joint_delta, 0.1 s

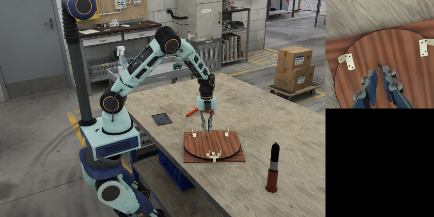R joints 30 41 33 107 -34 41 -42, 506 -39 834, 1 0 -100, 90 -43 1, 14. Torso joints 331. Base. Camera -314 -1274 1635, 38 83 -41, 90 -44 -6

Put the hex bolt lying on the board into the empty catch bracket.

R512513529490479519402500 B500500500
